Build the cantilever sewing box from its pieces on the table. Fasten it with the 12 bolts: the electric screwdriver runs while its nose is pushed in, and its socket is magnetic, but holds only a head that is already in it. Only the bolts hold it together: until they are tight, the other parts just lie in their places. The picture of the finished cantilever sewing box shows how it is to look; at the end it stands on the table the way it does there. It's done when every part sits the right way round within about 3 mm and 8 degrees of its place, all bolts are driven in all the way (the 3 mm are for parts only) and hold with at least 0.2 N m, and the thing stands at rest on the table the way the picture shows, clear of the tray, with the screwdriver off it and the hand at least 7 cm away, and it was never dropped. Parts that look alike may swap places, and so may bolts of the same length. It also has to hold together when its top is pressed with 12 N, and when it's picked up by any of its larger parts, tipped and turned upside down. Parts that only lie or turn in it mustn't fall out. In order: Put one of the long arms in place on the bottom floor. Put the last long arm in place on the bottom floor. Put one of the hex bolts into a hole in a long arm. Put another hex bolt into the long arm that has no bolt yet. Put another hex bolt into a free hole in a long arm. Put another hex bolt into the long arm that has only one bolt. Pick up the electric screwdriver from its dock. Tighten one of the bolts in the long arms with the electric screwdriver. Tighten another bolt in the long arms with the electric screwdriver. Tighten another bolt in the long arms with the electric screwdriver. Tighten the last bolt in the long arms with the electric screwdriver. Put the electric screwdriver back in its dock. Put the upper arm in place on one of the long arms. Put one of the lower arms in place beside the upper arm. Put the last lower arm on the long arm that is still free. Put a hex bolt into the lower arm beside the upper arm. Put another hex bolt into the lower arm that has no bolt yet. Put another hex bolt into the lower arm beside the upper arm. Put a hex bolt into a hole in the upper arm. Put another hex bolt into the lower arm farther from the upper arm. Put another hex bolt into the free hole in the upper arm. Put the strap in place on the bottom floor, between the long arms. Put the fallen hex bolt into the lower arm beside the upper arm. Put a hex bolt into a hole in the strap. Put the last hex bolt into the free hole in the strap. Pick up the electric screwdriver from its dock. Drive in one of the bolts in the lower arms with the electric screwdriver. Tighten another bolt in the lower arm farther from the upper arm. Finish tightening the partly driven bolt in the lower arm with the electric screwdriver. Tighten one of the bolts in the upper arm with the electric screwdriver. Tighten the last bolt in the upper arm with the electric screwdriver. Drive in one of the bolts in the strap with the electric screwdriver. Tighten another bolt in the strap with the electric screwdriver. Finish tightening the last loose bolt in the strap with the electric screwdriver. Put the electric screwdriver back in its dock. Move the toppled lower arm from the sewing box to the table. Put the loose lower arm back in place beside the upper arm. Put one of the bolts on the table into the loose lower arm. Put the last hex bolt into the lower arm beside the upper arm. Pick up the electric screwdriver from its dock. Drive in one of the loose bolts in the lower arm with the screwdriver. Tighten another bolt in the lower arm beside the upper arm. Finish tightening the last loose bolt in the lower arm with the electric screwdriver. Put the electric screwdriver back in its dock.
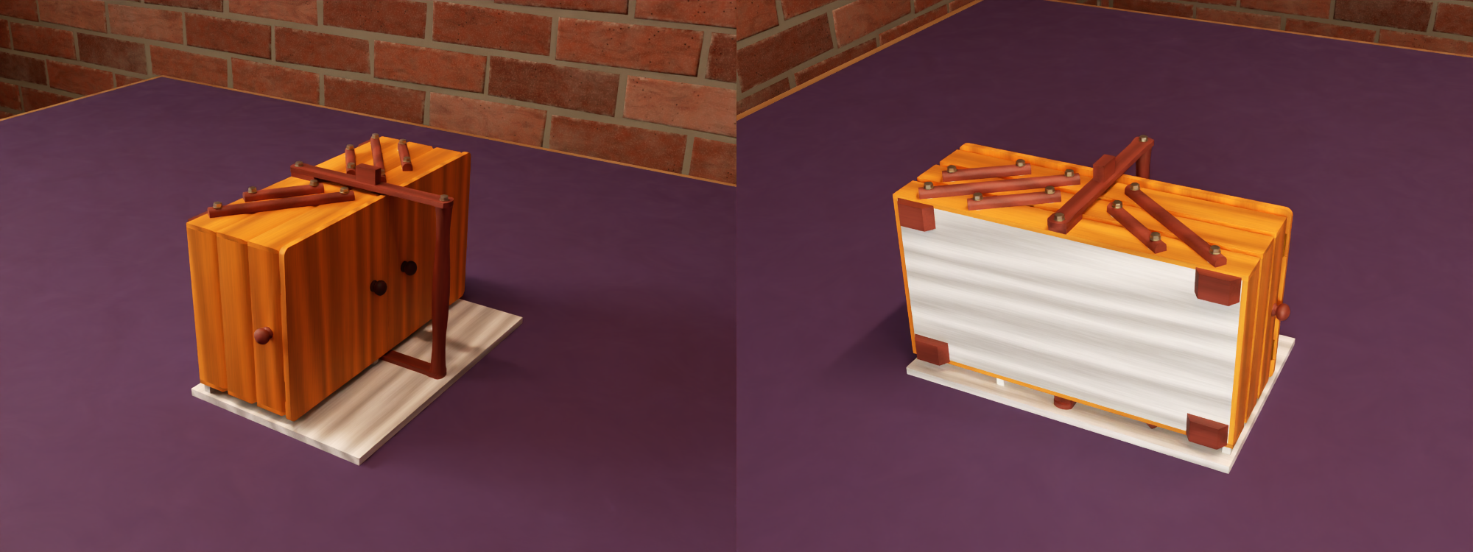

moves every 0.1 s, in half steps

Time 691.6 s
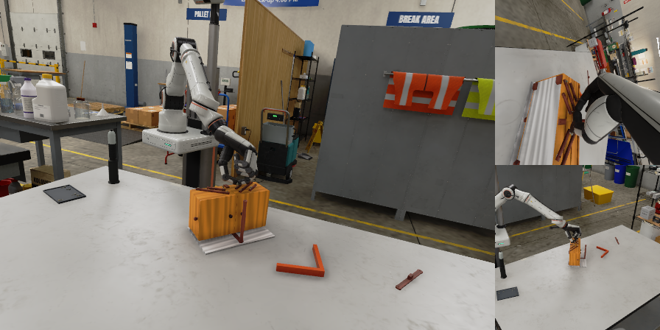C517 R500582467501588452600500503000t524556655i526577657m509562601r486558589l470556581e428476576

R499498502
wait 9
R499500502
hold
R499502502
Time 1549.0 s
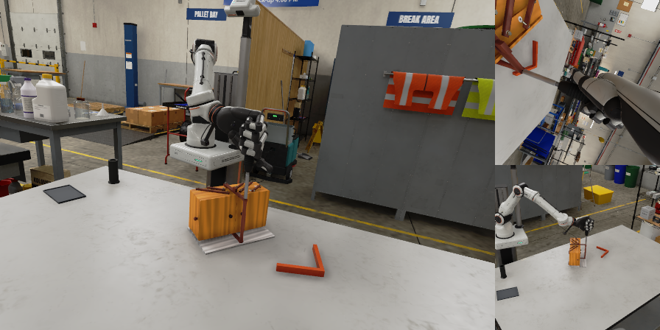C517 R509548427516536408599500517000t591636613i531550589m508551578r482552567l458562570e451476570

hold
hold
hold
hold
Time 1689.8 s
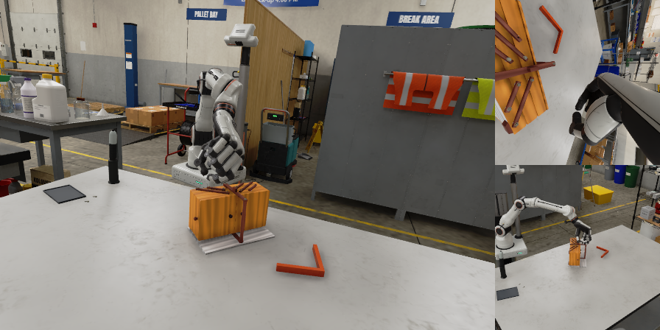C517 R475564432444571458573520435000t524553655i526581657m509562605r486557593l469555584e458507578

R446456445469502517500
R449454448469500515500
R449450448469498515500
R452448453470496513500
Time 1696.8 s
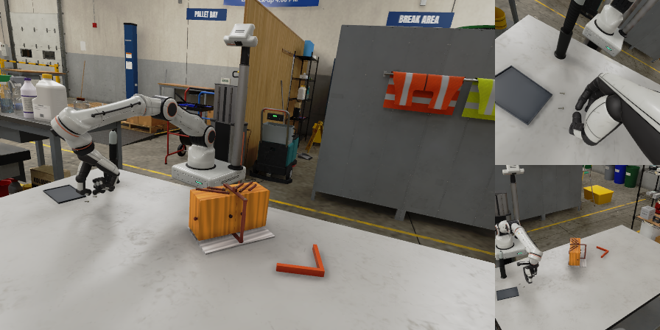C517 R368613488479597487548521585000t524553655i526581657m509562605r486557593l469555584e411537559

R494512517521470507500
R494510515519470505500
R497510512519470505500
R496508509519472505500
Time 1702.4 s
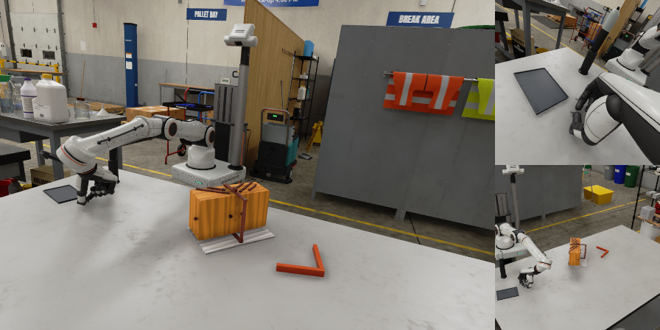C517 R362621493477597508511494599000t524553655i526581657m509562605r486557593l469555584e414556550

hold
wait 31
R499496504
R502484507
R505470512502500501500
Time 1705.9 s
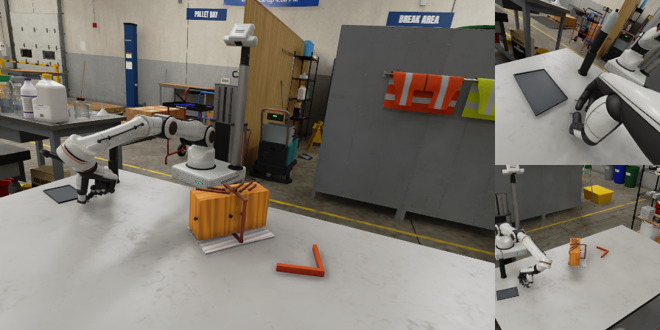C517 R362619493476597509511494599000t524553655i526581657m509562605r486557593l469555584e414555550

R511458519
R517456531502502499500
R521456538
R523464539500500500500
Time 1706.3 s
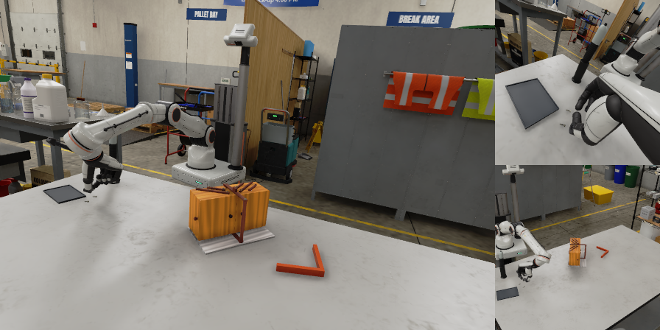C517 R365611498477597510511493599000t524553655i526581657m509562605r486557593l469555584e416541555

R518470534
R514476526
R508486517
hold
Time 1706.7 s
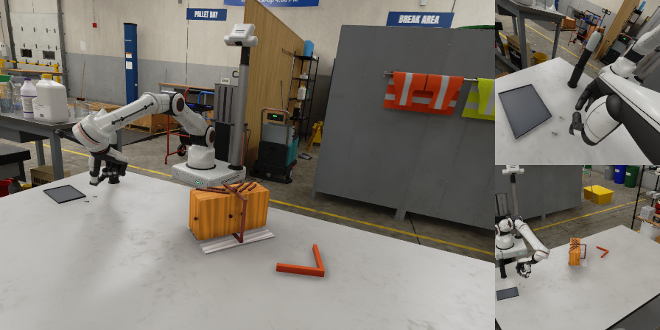C517 R368606503476597509511493599000t524553655i526581657m509562605r486557593l469555584e419531559

R499500504501500498500
hold
hold
R501498502
hold
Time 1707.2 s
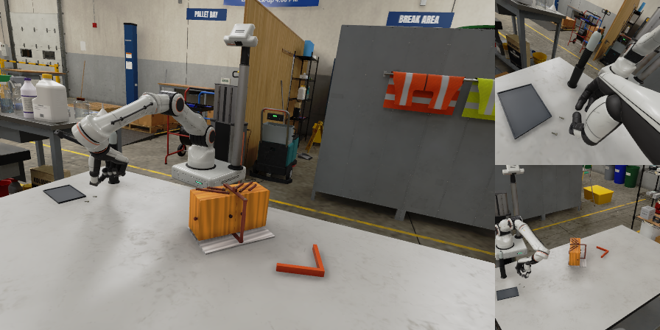C517 R368606503477597509511493599000t524553655i526581657m509562605r486557593l469555584e419531559

B503496500
B511486500
B518475500
B520471500
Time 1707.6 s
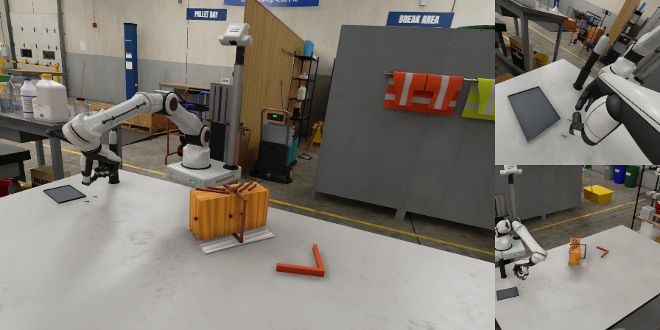C517 R359606503477597509511493599000t524553655i526581657m509562605r486557593l469555584e412531559

B516478500
hold
hold
hold
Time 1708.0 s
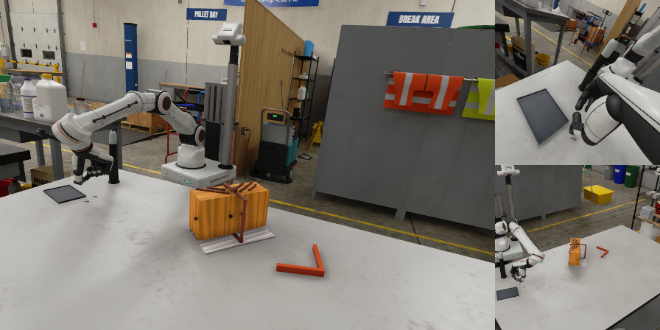C517 R355606502477597509511493599000t524553655i526581657m509562605r486557593l469555584e405531559

hold
hold
hold
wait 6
R502500501
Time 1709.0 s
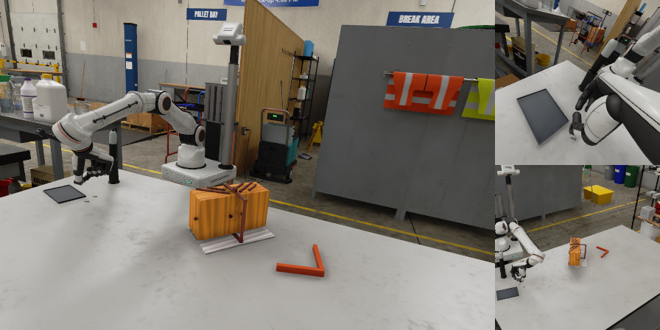C517 R354606502477597509511493599000t524553655i526581657m509562605r486557593l469555584e405531559

R510510494498500499500
R518520486496498501500
R526530480494498500500
R533536477494498500500
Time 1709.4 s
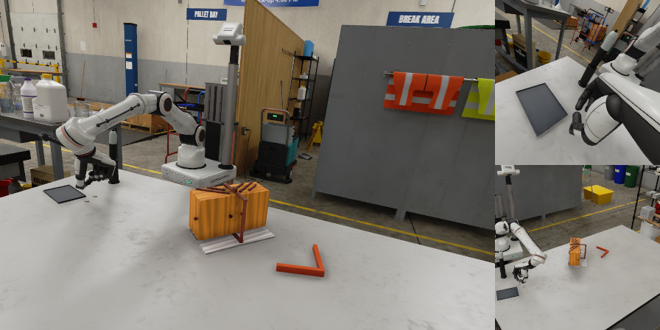C517 R357610500477597507510495599000t524553655i526581657m509562605r486557593l469555584e406532558

R533538476494496500500
R531534477492496500500
R525526482492498500500
R520520485494498500500
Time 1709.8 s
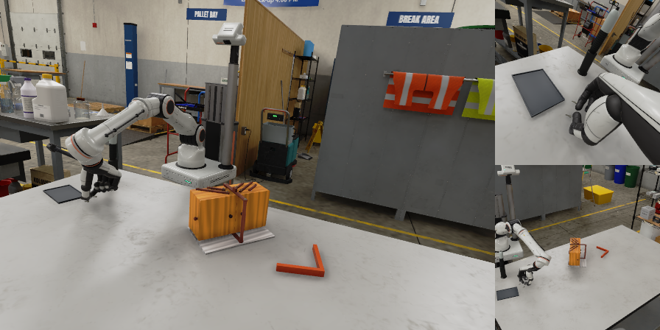C517 R365619494476597502508500600000t524553655i526581657m509562605r486557593l469555584e409534555

R510510492
R502502499
hold
hold
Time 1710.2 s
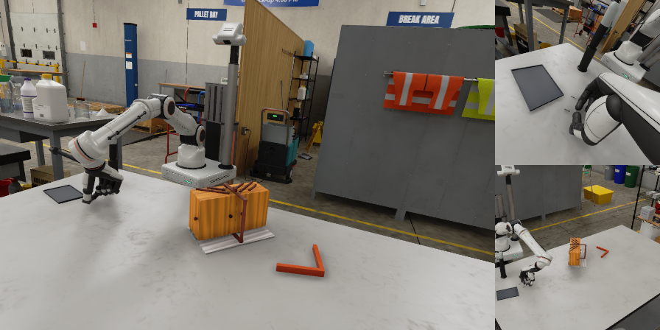C517 R366620492476597500507502600000t524553655i526581657m509562605r486557593l469555584e410535555

hold
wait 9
R497498503
R485498502506500500500
R475500502513498499500
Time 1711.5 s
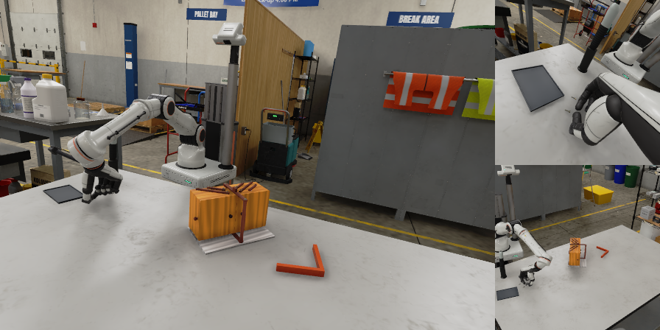C517 R366620492476597501507501600000t524553655i526581657m509562605r486557593l469555584e409537554

R475508500515498500500
R481512501511500499500
R489512501506500500500
R496508501
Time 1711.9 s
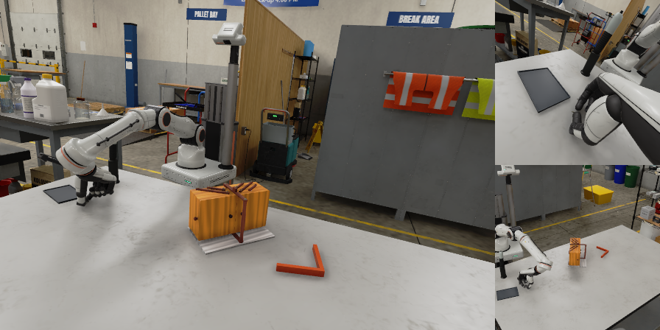C517 R361622492477597510507491599000t524553655i526581657m509562605r486557593l469555584e407547550

R501504502
hold
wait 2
R499498502
Rt500502500i500497500
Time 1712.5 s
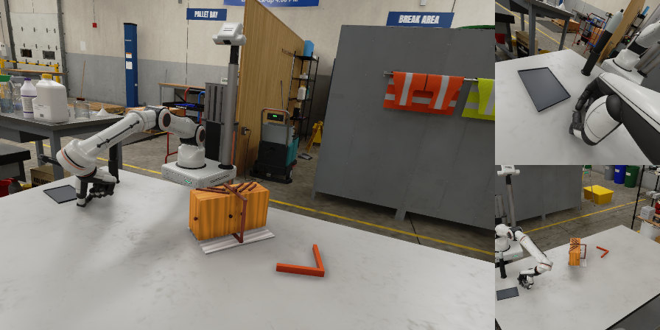C517 R361623492477597510507491599000t525553654i526581657m509562605r486557593l469555584e407547550

Rt500505500i500495500
Ri500495500
Rt499504500i500495500
Rt500500499i500498499m500500499
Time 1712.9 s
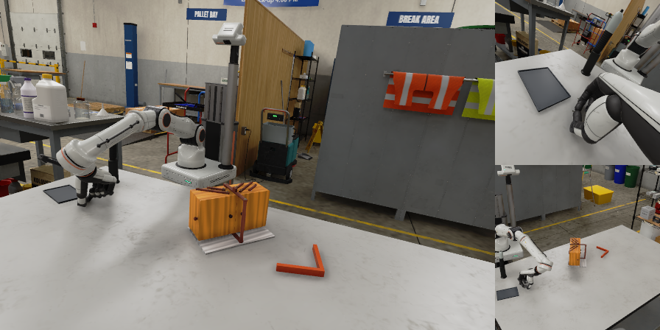C517 R361623492477597510507491599000t524556655i526577658m509562605r486557593l469555584e407547550

R499494502m500500498r499501498l501501498
R499490502m500500497r499501497
R499486502m500500497l500501498
R499486504r500500498l500500498
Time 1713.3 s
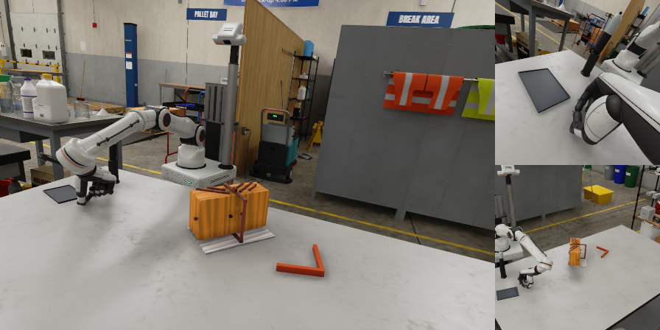C517 R361622492477597510506491599000t524555654i526577657m509562603r486557591l470556582e407547550

R499488504m500500498
R499488504
hold
hold
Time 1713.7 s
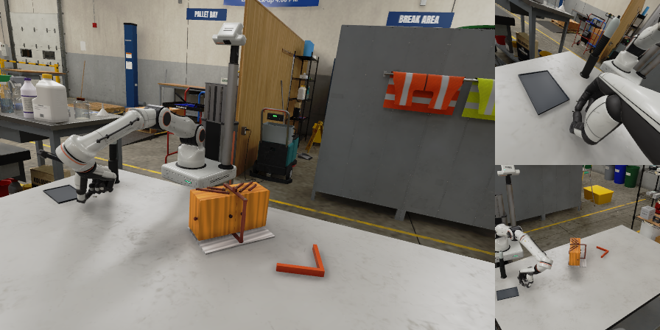C517 R361619492477597510506491599000t524555654i526577657m509562601r486557590l470556581e407546551

hold
hold
Rr500501499
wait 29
R501496502
R506486502498500499500
R512472501498502499500
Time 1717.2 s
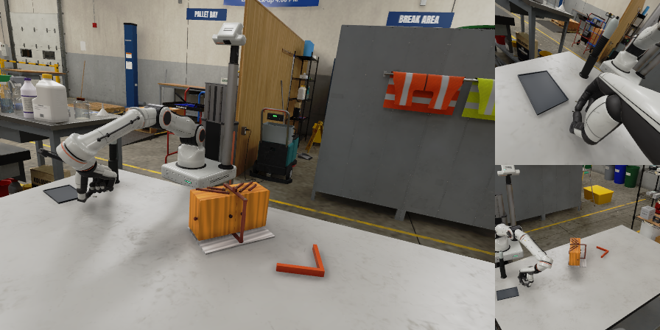C517 R361618492477597510507492599000t524555654i526577657m509562601r486558589l470556581e407545551

R528468497496504499500
R545472493492506498500
R562472491489510495500
R574468492487514495500
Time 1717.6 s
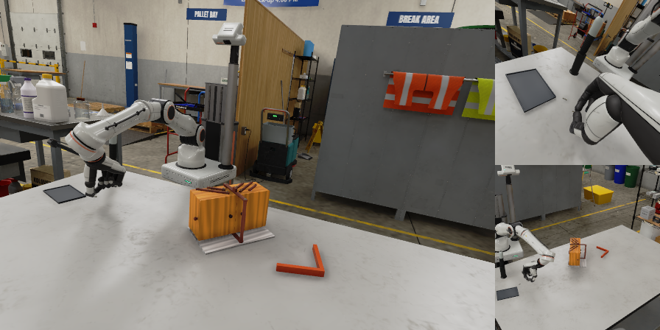C517 R373611490479598504513498599000t524555654i526577657m509562601r486558589l470556581e411540552

R584466493487514493500
R590464494488516491500
R592464495487518488500
R592464495487518488500
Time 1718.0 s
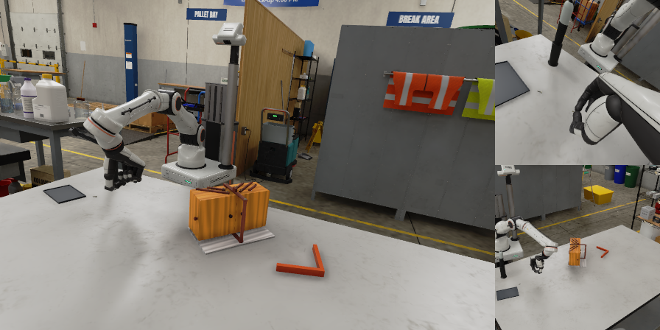C517 R391605487484599497523507597000t524555654i526577657m509562601r486558589l470556581e417530556

R594464497487518488500
R593464499487518486500
R591464501489520485500
R589462500489520485500
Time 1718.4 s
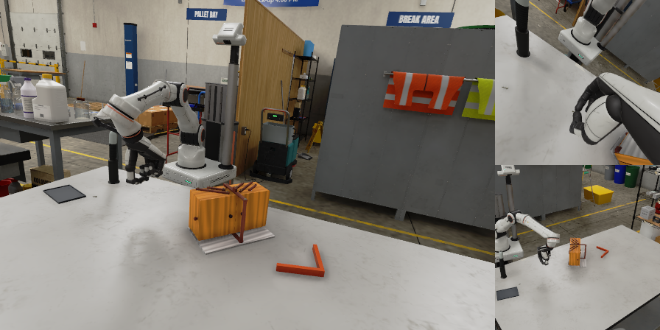C517 R414596486492599488539514591000t524555654i526577657m509562601r486558589l470556581e422521562

R591462499489518485500
R591462499489518485500
R594462497490518483500
R592462497492518483500
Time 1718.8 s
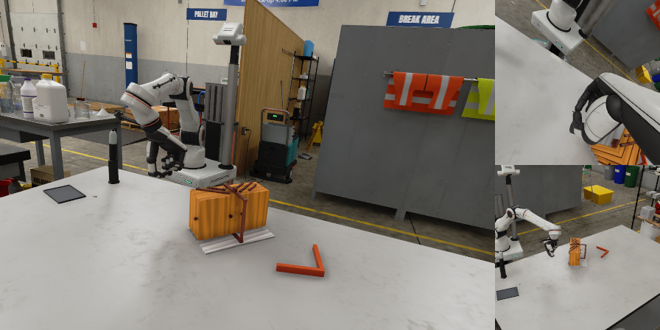C517 R435588484499598481553516583000t524555654i526577657m509562601r486558589l470556581e427514568

R592464497492518483500
R592464495490518481500
R592466495492516482500
R595466493492516482500
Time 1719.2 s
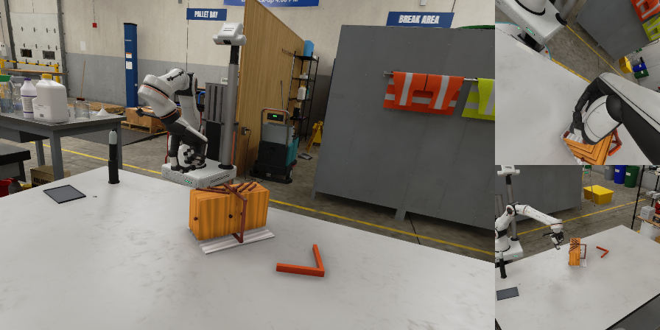C517 R454581483507597476564515576000t524555654i526577657m509562601r486558589l470556581e431510572

R596470490492516482500
R594472487492514483500
R596478488494514484500
R598478490494514482500
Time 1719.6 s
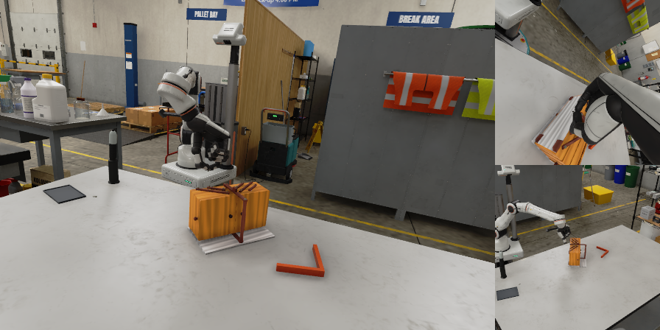C517 R478575479515594470575509566000t524555654i526577657m509562601r486558589l470556581e435508575

R596482490492514482500
R596486488492514483500
R590492486493512486500
R584496487493512486500
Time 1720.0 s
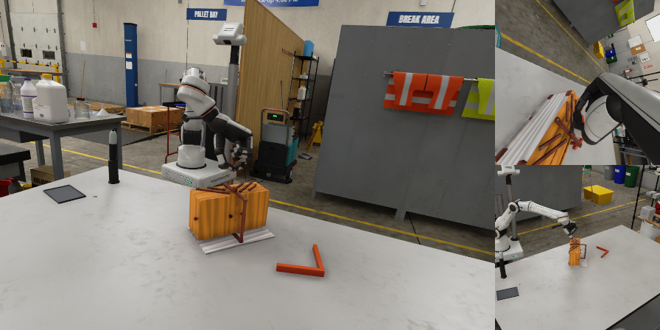C517 R499573475521591464581503558000t524555654i526577657m509562601r486558589l470556581e440508576

R573502490493510488500
R561506495492508490500
R546514497494506492500
R532518498495504495500
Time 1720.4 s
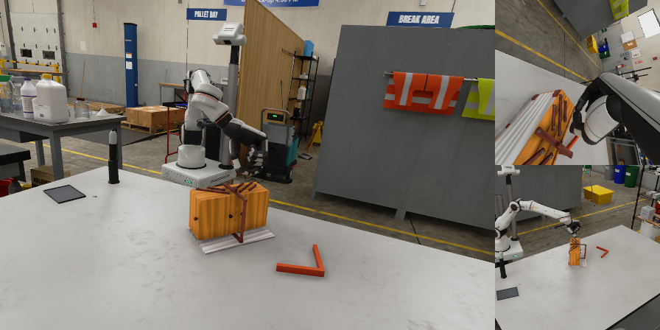C517 R511575474524589460585501553000t524555654i526577657m509562601r486558589l470556581e444508577

R517520498497502497500
R504518501
R497510503
hold
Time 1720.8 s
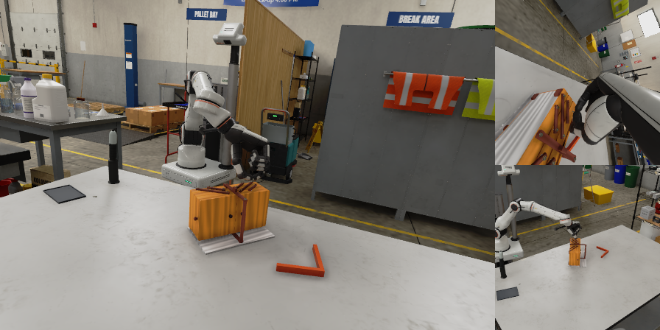C517 R513579473525588459585500552000t524555654i526577657m509562601r486558589l470556581e444508577

hold
hold
hold
hold
hold
R499498502
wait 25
R498498499
R497500489
R494504482
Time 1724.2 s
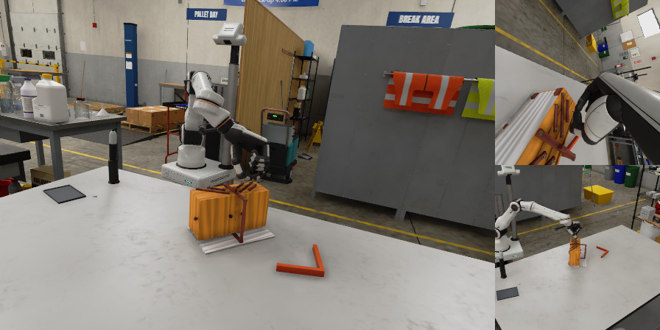C517 R513579472525588459585500552000t524555654i526577657m509562601r486558589l470556581e445508576

R495508480
R496510483
R497508489
R497508495
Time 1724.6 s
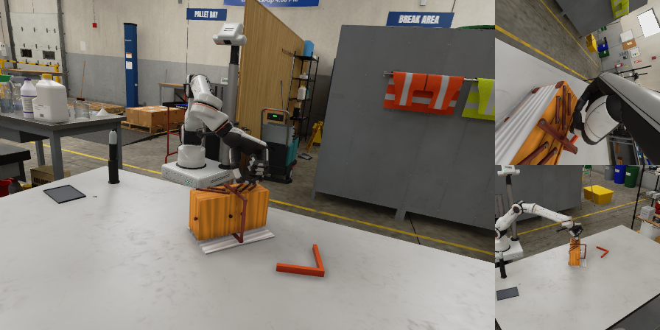C517 R512581468525588459585500552000t524555654i526577657m509562601r486558589l470556581e445512572

R497504497
R498504499
hold
hold
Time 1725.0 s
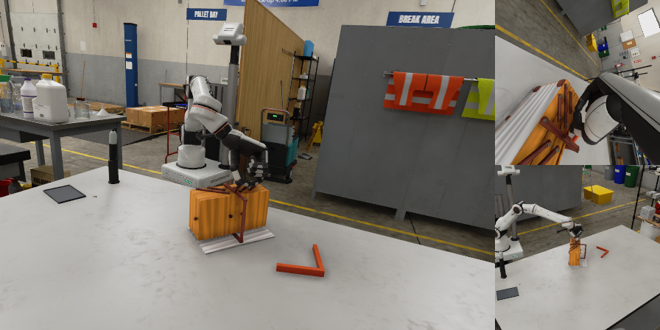C517 R512583467525588459585500552000t524555654i526577657m509562601r486558589l470556581e445512572

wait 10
R499498502
R499500502
hold
R501500502
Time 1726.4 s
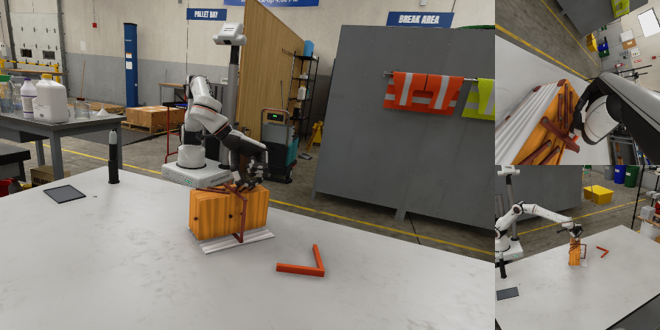C517 R512583467525588459585500552000t524555654i526577657m509562601r486558589l470556581e445512572

R501500502
hold
R499498502499500498500
R499498502495500497500
